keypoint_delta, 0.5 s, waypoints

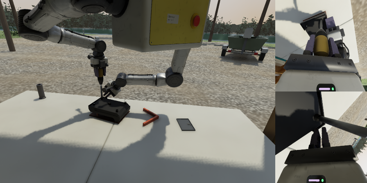R -201 440 935, -63 74 24, -68 -67 28, 8. L -229 280 902, 0 100 0, 79 -1 62, 37. Base. Camera 1287, 1 40 92, 100 -3 0

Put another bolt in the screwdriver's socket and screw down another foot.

R500505499504503499498497502 L500508499492500493507500505 B500500500
